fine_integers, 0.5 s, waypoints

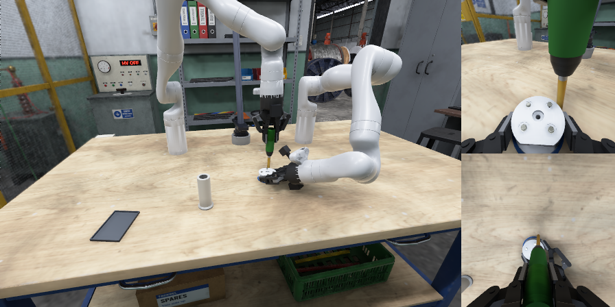R 381 30 162, 1 3 -100, 0 100 3, 29. L 405 25 18, -74 -53 -42, -58 81 0, 65. Camera 1072 -216 415, -91 13 -40, 16 99 -2
38054,3040,16186,3,31348,435,2943,40487,2529,1781,6186,-19301,3939,6523

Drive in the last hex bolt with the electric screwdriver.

37820,2556,15290,-5,31409,-53,0,40567,2540,1685,6241,-19313,3941,5972
